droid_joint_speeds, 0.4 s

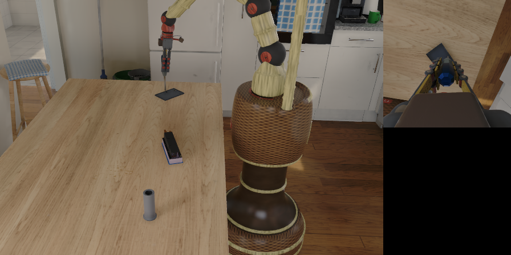R joints 34 25 23 85 6 44 -52, 577 -336 162, 9 3 -100, 24 -97 -1, 29. Torso joints 199. Base. Camera 330 1735 944, 4 -87 -49, -100 -5 1

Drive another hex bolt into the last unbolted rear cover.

[0.02, 0.00, 0.02, 0.02, 0.01, -0.03, -0.03, 0.89, 0.000, 0.000, 0.000, 0.000]
